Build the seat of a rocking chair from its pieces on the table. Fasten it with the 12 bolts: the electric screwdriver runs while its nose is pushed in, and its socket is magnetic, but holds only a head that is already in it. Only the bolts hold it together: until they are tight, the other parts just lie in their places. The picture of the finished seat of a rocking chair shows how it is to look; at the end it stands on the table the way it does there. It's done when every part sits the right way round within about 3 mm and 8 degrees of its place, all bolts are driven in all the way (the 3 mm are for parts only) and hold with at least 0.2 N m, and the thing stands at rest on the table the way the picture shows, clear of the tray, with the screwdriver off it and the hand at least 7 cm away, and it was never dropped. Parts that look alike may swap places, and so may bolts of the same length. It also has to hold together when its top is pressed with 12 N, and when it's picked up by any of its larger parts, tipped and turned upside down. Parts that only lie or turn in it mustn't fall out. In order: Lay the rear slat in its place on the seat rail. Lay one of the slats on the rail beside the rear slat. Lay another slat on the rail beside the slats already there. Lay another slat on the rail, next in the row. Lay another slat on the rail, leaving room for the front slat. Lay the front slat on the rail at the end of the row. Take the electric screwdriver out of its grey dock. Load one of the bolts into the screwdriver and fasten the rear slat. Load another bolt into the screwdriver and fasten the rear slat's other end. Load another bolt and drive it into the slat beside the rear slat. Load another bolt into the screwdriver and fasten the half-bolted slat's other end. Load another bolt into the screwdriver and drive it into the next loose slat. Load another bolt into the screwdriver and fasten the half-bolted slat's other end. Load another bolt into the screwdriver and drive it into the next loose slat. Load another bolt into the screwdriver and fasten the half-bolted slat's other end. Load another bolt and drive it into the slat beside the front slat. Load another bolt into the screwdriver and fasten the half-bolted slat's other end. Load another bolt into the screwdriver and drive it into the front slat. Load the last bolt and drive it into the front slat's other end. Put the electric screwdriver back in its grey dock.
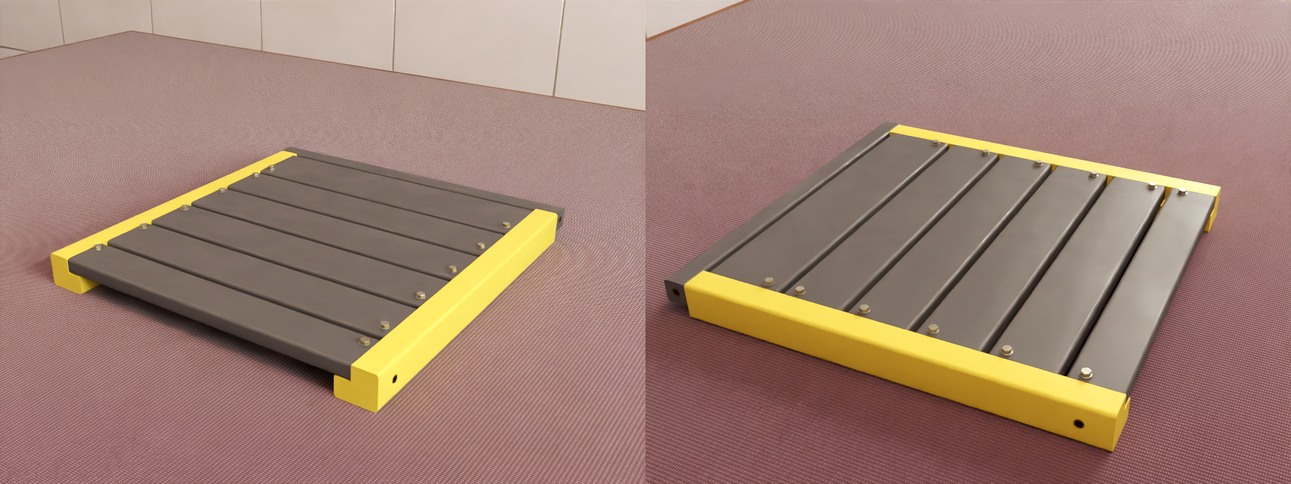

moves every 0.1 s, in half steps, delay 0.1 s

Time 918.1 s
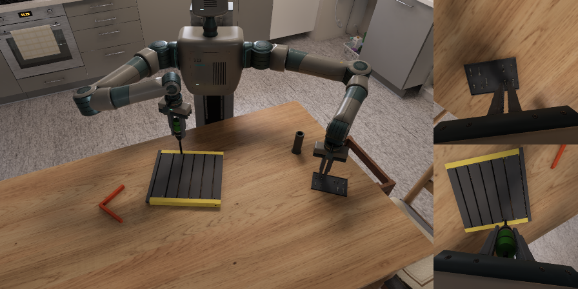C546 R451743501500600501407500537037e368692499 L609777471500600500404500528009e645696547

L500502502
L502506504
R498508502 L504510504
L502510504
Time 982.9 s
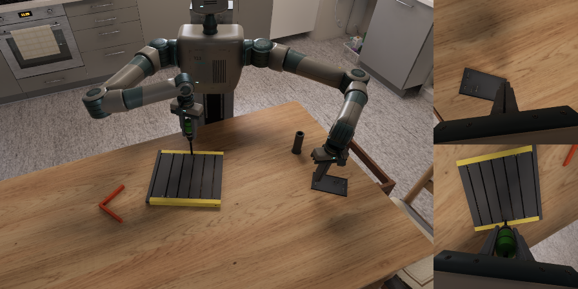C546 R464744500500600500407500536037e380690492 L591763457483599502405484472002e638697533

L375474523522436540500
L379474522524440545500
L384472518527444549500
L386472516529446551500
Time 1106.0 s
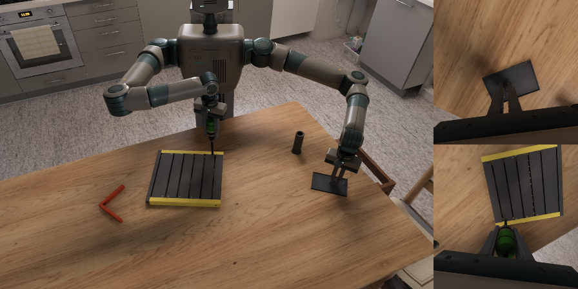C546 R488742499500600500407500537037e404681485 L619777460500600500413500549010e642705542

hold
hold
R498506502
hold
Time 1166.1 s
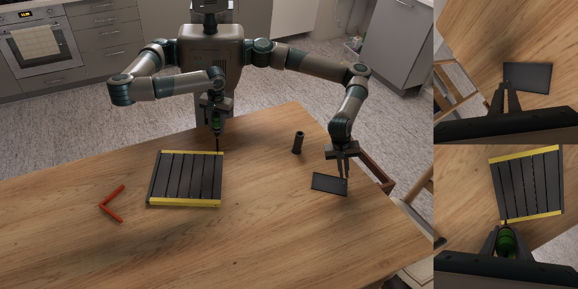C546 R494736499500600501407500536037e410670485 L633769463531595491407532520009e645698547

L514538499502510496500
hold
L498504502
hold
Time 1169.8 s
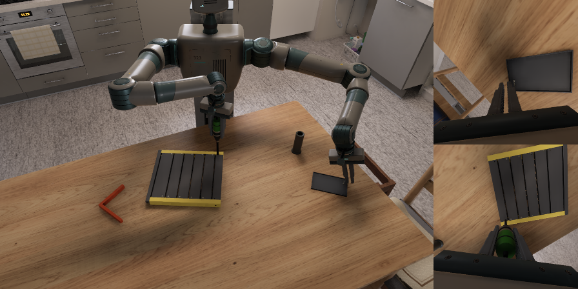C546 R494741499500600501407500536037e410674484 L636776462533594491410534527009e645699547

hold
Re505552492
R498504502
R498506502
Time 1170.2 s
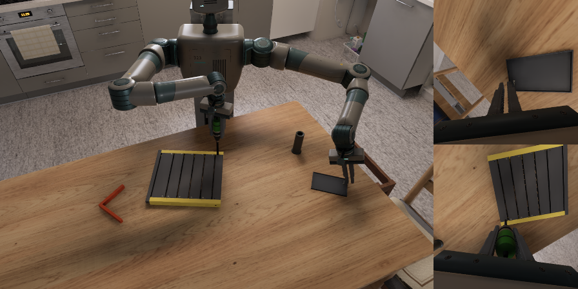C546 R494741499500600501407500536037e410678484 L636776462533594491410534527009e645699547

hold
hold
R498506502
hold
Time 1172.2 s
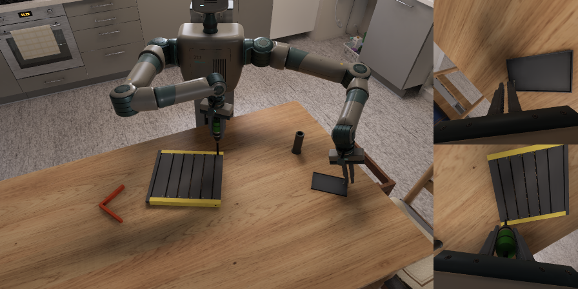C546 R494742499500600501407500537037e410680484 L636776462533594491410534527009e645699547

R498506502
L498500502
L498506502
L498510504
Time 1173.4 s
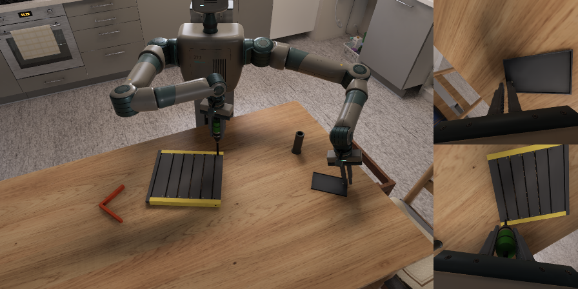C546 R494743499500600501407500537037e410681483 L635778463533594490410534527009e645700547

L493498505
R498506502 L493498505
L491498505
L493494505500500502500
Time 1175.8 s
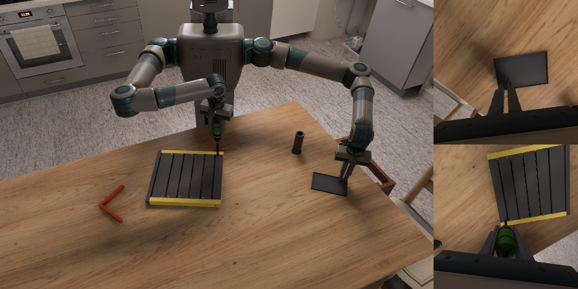C546 R494743499500600501407500536037e410681483 L630777466500600500404500529009e646699549

hold
R498506502
hold
hold
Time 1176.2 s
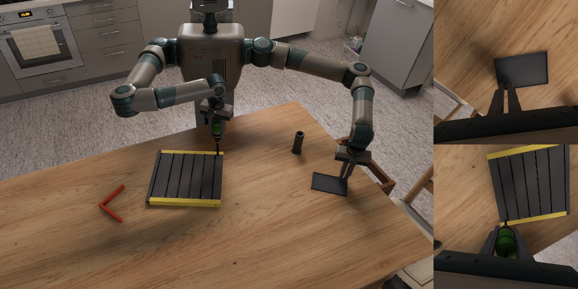C546 R494744499500600501407500536037e410681483 L630777466500600500404500529009e646699549

hold
hold
hold
hold
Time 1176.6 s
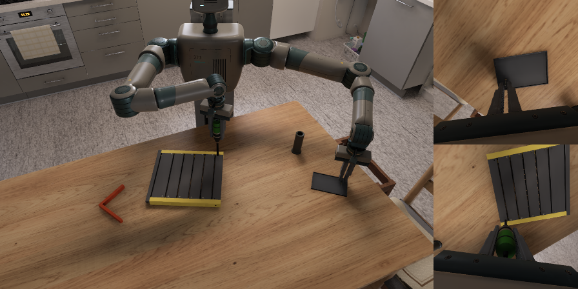C546 R494744499500600501407500536037e410681483 L630777466500600500404500529009e646699549

hold
R498506502
hold
hold
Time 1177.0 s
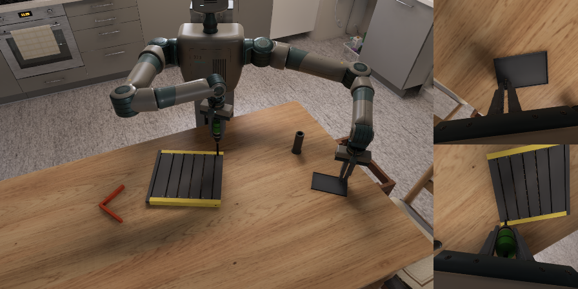C546 R494744499500600501407500536037e410681483 L630777466500600500404500529009e646699549

hold
L500502500500506500500
L500508500500510500500
L498512500
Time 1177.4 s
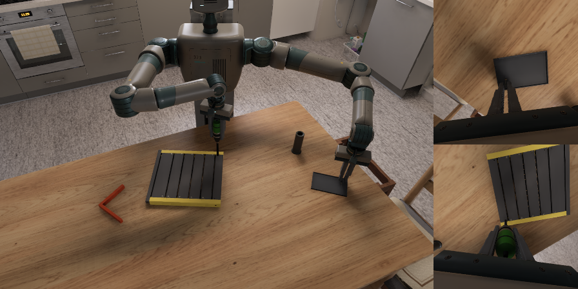C546 R494744499500600501407500537037e410681483 L630777466500600500405500530009e646699549

L498512500
L498510500
L500508502
hold
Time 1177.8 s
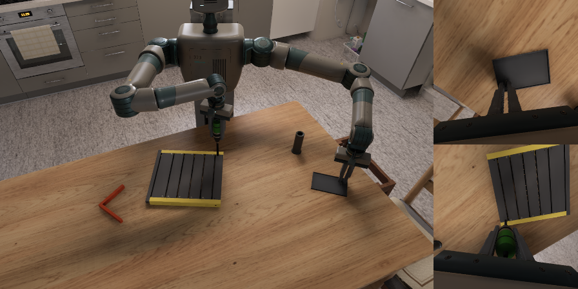C546 R494744499500600501407500537037e410681483 L630780466500600500406500533009e645700548

L498498502
hold
hold
hold
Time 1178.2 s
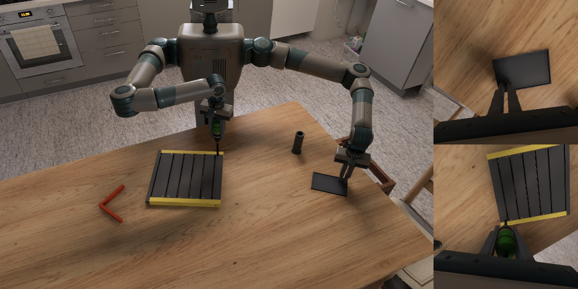C546 R494744499500600501407500537037e410681483 L630780466500600500406500533009e645700548

hold
hold
hold
R498508502
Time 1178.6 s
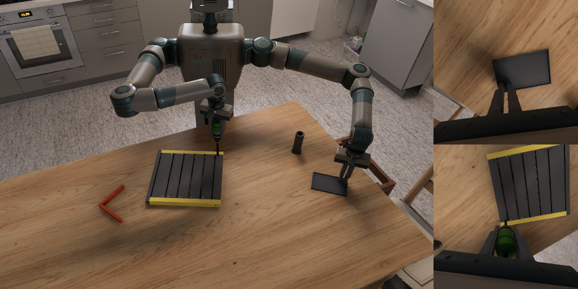C546 R494744499500600501407500537037e410681483 L630780466500600500406500533009e645700548

hold
L500498502500502500490
R498506502
hold
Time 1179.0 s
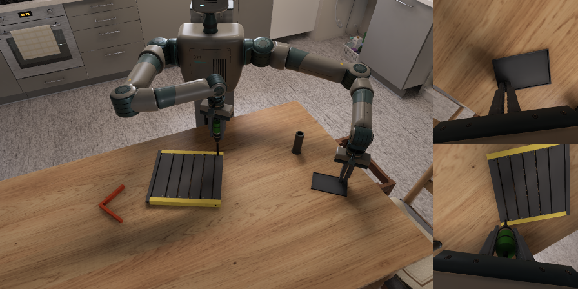C546 R494744499500600501407500537037e410681483 L630780466500600500406500533002e645700548

hold
R498508502 L498492502
L494470501
L482446500498504504500
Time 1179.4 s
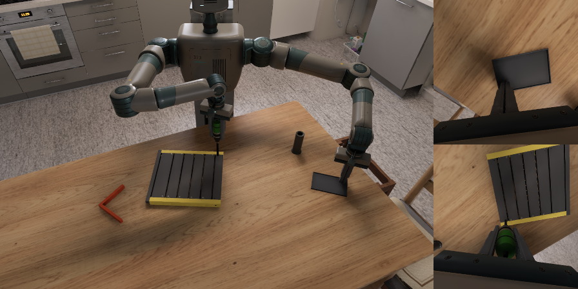C546 R494744499500600501407500537037e410681483 L630779466500600500406499534002e646700549

R498506502 L448432499494516519500
L410432499488528535500
L375448501487538547500
L355462503485544553500
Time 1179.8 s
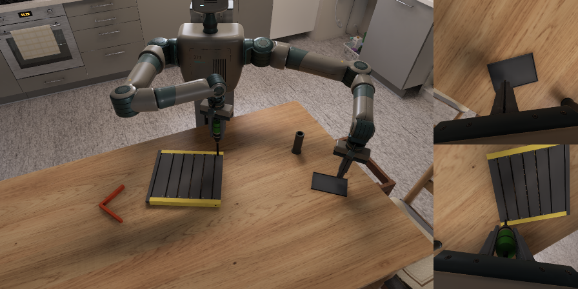C546 R494744499500600501407500537037e410681483 L620769465487599497411490544002e647698551

L347472502482548556500
L345472502480548558500
L347468502478544560500
L347464502476542560500e493520487
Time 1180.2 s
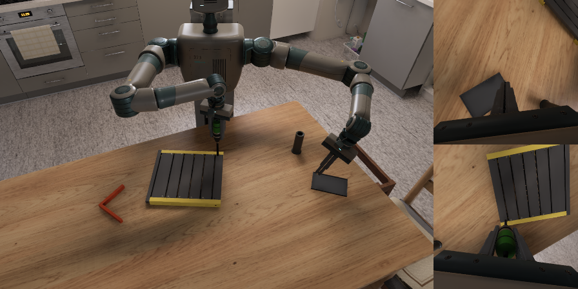C546 R494744499500600501407500537037e410681483 L594764466455589495433470568002e646700551

L349462507472540559500
L348460509468538557500
L351460507464534557500
L351458505460530558500
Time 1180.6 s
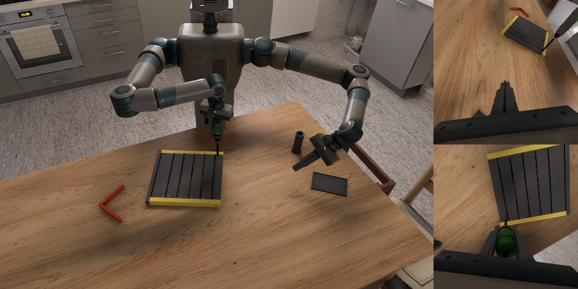C546 R494744499500600501407500537037e410681483 L569758467427568496463466586002e645705549

L355460505458528560500
L359460506458524560500
L361458506456524560500e465580464
L369456505458522556500
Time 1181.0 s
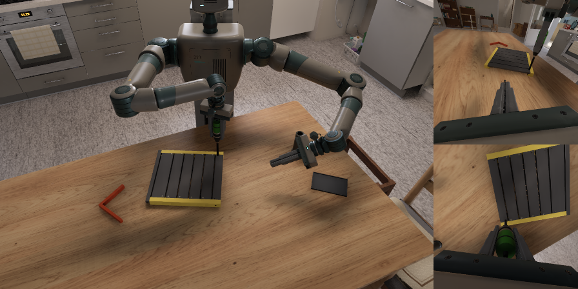C546 R494744499500600501407500537037e410681483 L544751467408538497489480597002e641716545

R498508502 L393456503465516545500
L423462504477512532500
R498506502 L457474504488506519500
hold
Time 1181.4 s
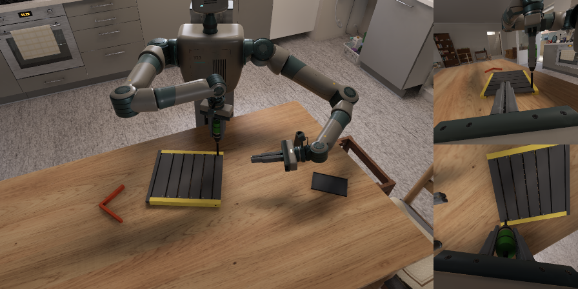C546 R494744499500600501407500537037e411681483 L526744468401514502502499600002e635726539

hold
hold
R498508502
hold
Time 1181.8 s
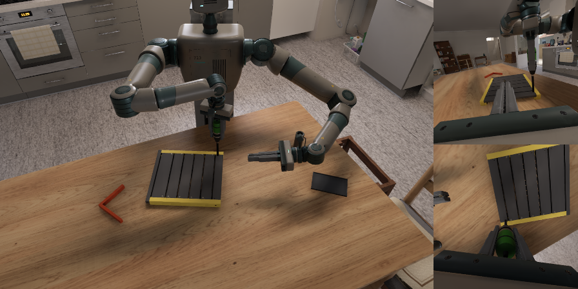C546 R494744499500600501407500537037e411681483 L525743468401511502502499600002e635727539

hold
L498498502498500500500
R498500502
R498490502 L496496502
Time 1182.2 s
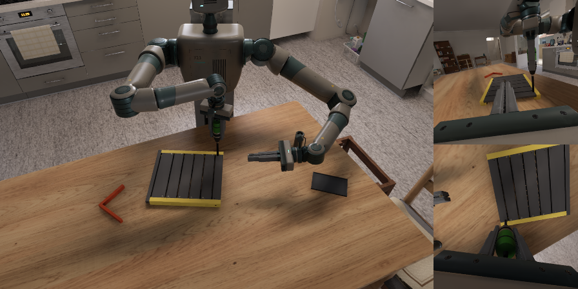C546 R494744499500600501407500537037e411681483 L525743468401511502502500600002e635727539

R498472502
R500454502 L496496502
R513432487 L496496502
R536416465 L496496504
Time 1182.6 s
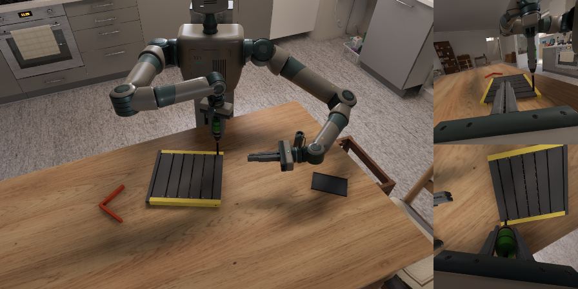C546 R494739499500600501407500537037e411677484 L525743468401511502502500600002e635727539

R556408445 L496496504
R567408433
R574412427 L496496502
R574416425
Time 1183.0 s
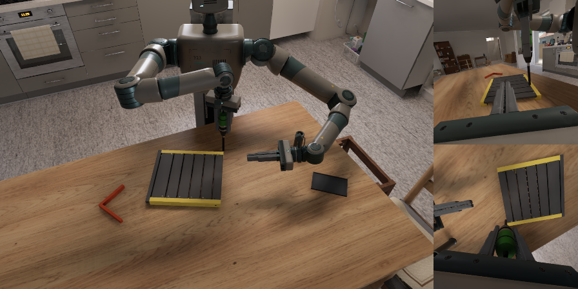C546 R504724489500600502407499536037e422668484 L525743468401511502502500600002e635727539

R574416427e583432517
R572412427e584422525
R568416429 L498496504
R565430434
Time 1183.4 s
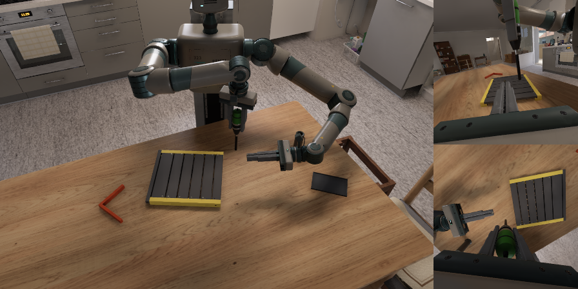C546 R517709476500600502407499536037e436657488 L524742468401511502502500600002e635726539

R549458451
R529490473
R509508489
R498512498
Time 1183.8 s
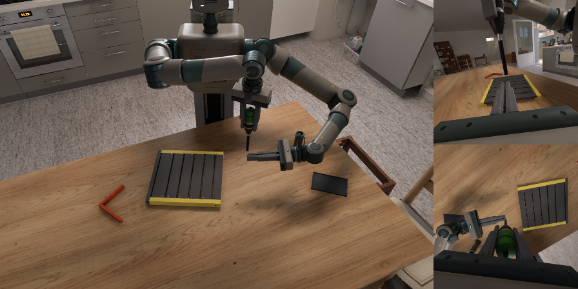C546 R525704468500600501407499536037e445655490 L524742468401511502502500600002e635726539

R496508502
hold
hold
hold
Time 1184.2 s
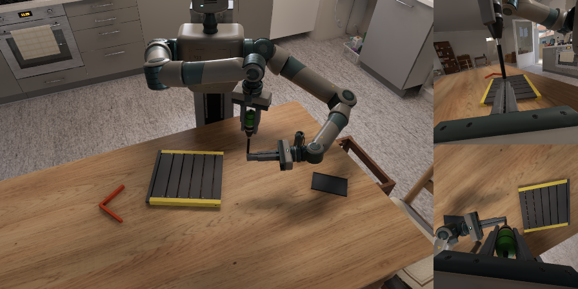C546 R525705467500600501407500536037e444656489 L524742468401511502502500600002e635726539

hold
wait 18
L498496502502500504500
L498496504501500510500
L498494504502500516500
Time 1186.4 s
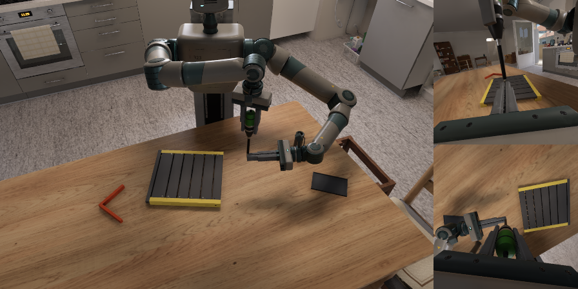C546 R525706467500600501407500536037e444656489 L524742468400509502502500600002e634727539

L500494504502500520500
L500494504500500518500
hold
L498496504499500506500
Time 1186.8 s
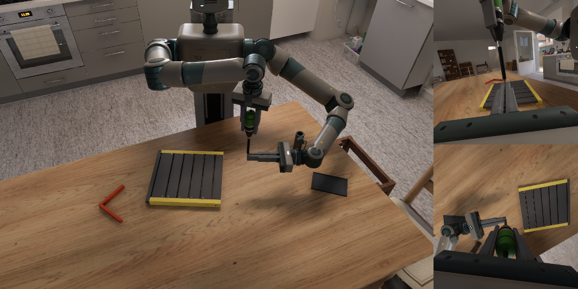C546 R525706467500600501407500536037e444656489 L524742468400499502502499600002e633732540

hold
L498498502
hold
hold
hold
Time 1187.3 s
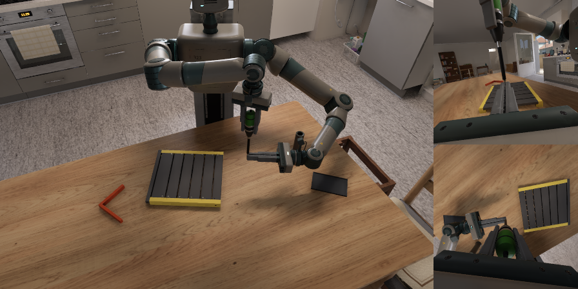C546 R525706467500600501407500536037e444656489 L524742468400498502502499600002e633732540

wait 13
L496496502
L496494502
L496492502
L498490502
L498488502
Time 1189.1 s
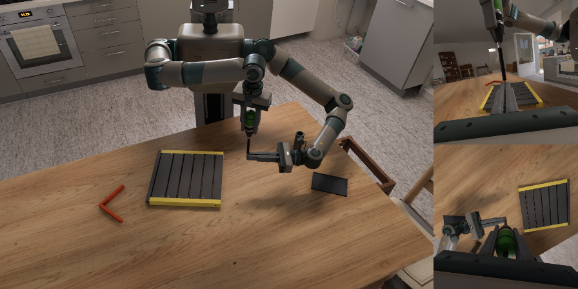C546 R525706467500600501407500536037e444656489 L524741468400498502502499600002e633732540

L498484504
L498484504
L498484502
L498486502
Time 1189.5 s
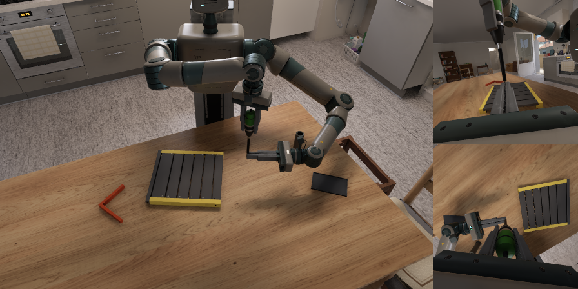C546 R525705468500600501407500536037e444655489 L524739468400499502502499600002e633731540

L498486502
hold
hold
hold
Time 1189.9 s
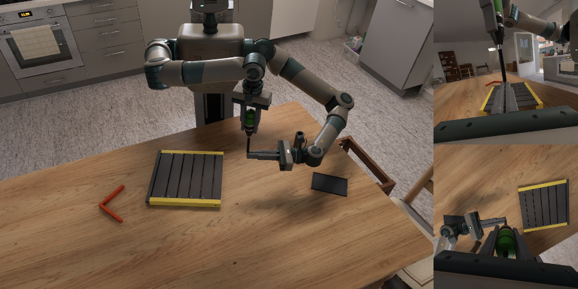C546 R525705467500600501407500536037e444655490 L524738468400499502502499600002e633731540

L498494502
L498500502
L498504502
L496504502
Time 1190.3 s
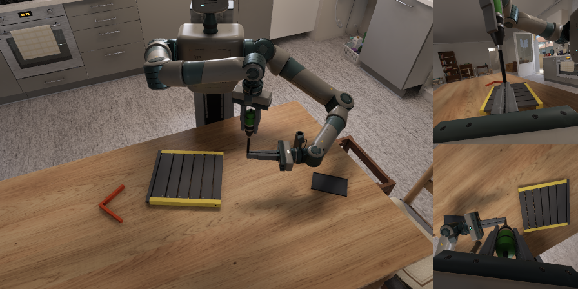C546 R525705467500600501407500536037e444655489 L524739468400498503503499600001e633731540

L496502502
hold
hold
hold
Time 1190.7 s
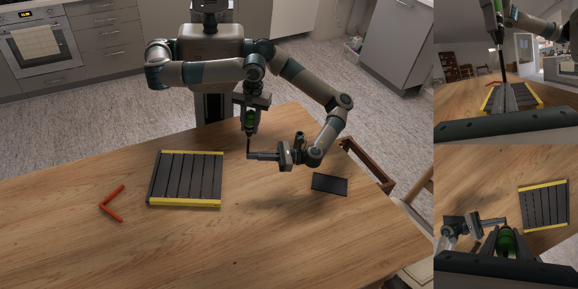C546 R525705467500600501407500536037e444656489 L524740468400498502502499600001e633732540

hold
hold
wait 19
L498498502500500500514
L498498502500500500509
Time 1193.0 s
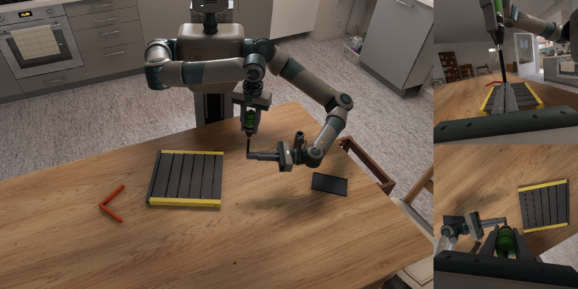C546 R525705467500600501407500536037e444656489 L524740468400498502502499600002e633732540

hold
hold
L502500504
L518502504500500496500
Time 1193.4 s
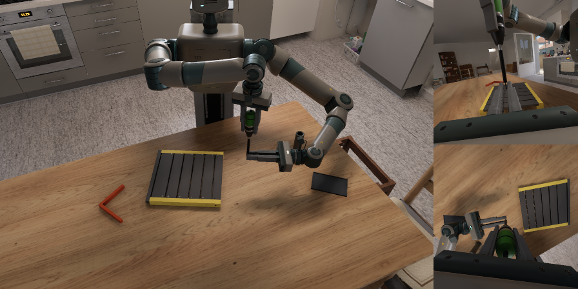C546 R525706467500600501407500536037e444656489 L524740468400498502503499600010e633732540

R496496502 L540506502501498490500
R485504492 L568510505505496474500
R470514479 L587514511507492454500
R446528460 L597514514508490439500
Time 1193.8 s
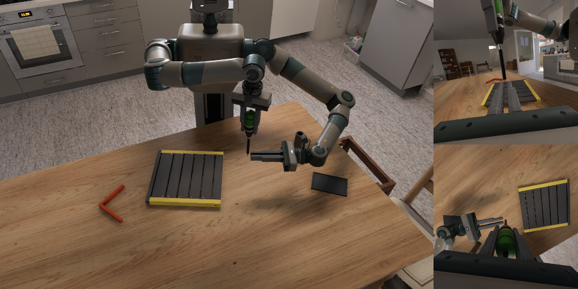C546 R524706467500600501407500536037e443657489 L532741468400507501501497600010e638724544

R427538444 L595514516509488433500
R418546435 L593514518511488429500
R418552433 L593514518511488429500
R419554431 L593514518511488429500
